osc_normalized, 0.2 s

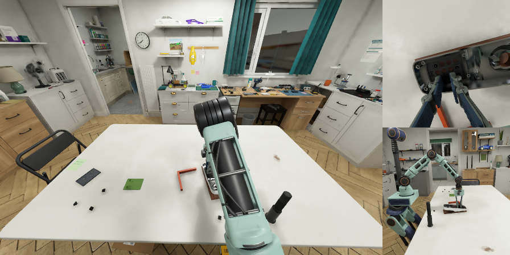R 559 35 47, 1 1 -100, -98 -19 -1, 20. Base. Head 1 33. Camera 9 136 724, 84 1 -54, 1 -100 0

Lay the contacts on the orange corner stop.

[0.002, 0.000, 0.145, 0.000, 0.000, 0.000, 0.71, 0.000, 0.000, 0.000, 0.000, 0.000]
